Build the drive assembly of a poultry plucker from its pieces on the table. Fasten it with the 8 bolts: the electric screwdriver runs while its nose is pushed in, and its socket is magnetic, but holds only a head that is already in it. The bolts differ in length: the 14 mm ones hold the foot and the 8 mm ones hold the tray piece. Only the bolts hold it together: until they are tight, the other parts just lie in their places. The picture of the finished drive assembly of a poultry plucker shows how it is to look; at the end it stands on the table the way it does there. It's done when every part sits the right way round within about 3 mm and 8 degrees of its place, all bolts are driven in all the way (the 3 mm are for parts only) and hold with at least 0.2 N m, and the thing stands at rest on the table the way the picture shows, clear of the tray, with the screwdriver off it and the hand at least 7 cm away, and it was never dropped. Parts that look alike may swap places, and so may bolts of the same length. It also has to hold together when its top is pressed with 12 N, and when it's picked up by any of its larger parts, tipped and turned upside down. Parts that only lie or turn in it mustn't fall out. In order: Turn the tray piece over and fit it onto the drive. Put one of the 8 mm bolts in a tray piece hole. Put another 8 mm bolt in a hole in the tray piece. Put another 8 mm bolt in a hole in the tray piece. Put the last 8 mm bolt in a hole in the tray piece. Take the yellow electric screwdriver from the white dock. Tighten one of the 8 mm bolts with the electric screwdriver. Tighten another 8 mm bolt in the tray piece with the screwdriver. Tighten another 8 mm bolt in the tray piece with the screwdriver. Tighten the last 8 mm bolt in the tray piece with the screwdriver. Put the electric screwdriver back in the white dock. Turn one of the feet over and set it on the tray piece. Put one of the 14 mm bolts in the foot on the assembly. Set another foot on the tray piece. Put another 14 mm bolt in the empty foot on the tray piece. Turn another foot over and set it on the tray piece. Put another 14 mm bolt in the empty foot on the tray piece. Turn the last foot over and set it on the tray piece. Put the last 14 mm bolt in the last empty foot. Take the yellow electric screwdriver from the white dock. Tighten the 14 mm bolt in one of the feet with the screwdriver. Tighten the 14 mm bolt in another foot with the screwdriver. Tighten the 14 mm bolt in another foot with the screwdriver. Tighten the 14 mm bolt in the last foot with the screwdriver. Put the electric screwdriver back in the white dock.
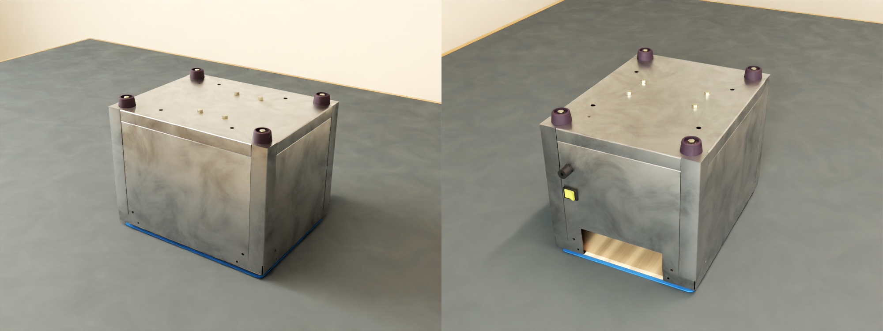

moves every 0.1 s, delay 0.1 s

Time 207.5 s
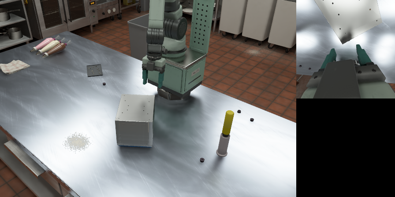C534 R506671528496599489408500539066e515540571

R499488499499501500500
R492481500500502500503
R479477504501504499500
R466484506501506499495
R457497508502507499500
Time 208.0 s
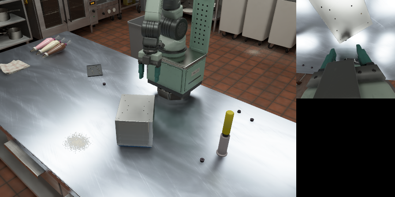C534 R498662529496599490410501544069e516538580

R451506510502508499488
R450508511502509499500
R451509510502509499497
R448510510502509499500
R447510509502509499497
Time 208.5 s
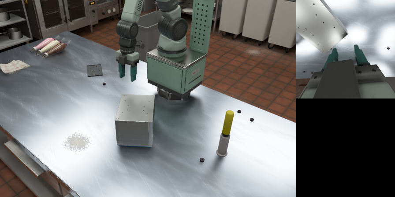C534 R471667534498600494418502558054e501542576

R450509508502509499500e468514497
R452508509502509500497
R453509514502510499500
R454511519502510499496
R455512524502510499500
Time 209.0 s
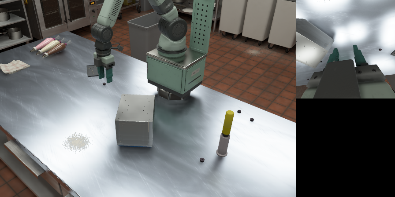C534 R445672541499600498430501571044e485550575

R457512529502510499497
R460512532502510498500
R463512535502509498496
R466512536501509498500
R468513540501510499497
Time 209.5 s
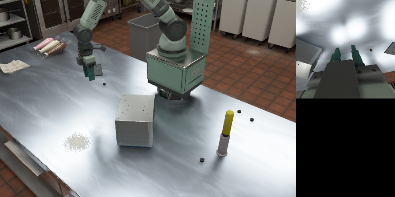C534 R423678558503600501443501582037e471559581

R472514543502510499500
R476513544502509498497
R481512544501508498500
R484512545501508498497e486513525
R485512546501508498500
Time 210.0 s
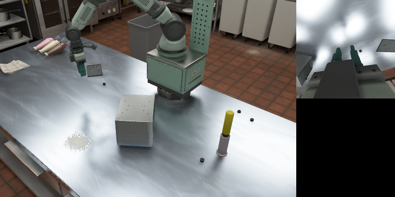C534 R412684579507600503457501590028e463565588

R486510545501508499497
R486511549501508499500
R489511549501507498500
R492509548501507498500
R492508549500507499495
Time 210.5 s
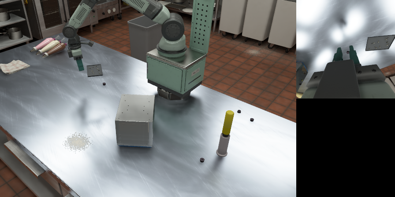C534 R404691607511599503471500596025e456575604

R492508550500508499500
R491509551501508498500
R493510550501507498500
R494510552501507498495
R493509550500507498500
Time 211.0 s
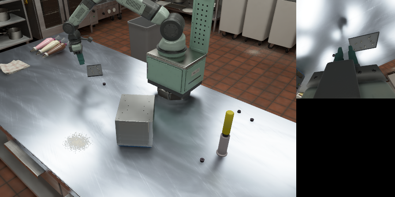C534 R400695631514599502484500599015e452582615

R493510547500507499500
R495511543501506499500
R496509534501505499497
R497506523500504499500
R498502511
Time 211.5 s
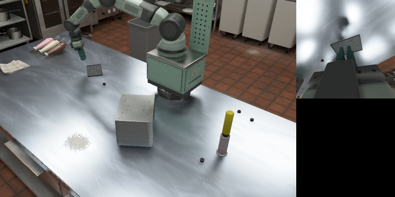C534 R397700654517598500495500600012e450597629

R500501505
hold
R500500500
hold
hold
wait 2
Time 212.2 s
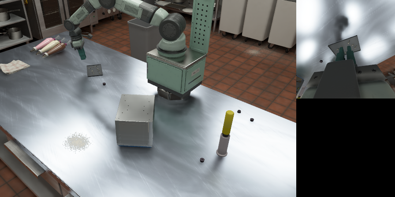C534 R397700655517598500496500600012e450597629

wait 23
R501495500
R502487499500500501500
R507495495500499506500
R515515488499497513500
R520530485499496516500
R519534487499496516500
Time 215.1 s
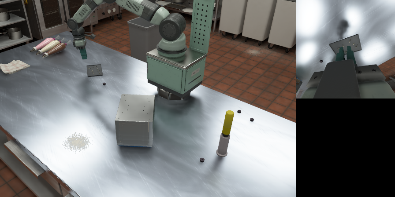C534 R400701653508600500493500600012e453589629

R513529491499497512500
R508522496499498507500
R503513498500499503500
hold
hold
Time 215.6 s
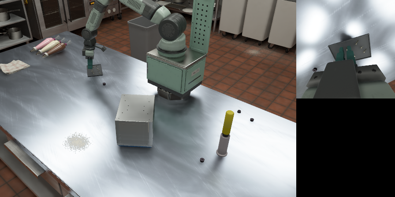C534 R406714649490599499489500599012e456588634

hold
hold
R500500500
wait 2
R500501500
R499503501
R499505501
R500506501500499500500
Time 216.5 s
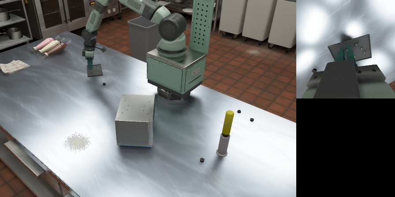C534 R406715649490599499489500599012e456589635

R500506501
R499506501
R499505501
R499504501
R499504500
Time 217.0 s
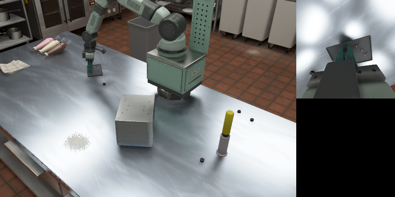C534 R406718650490599499488500599012e455592635

R500505500
R500505500
R500503500
R500502500
R500502500
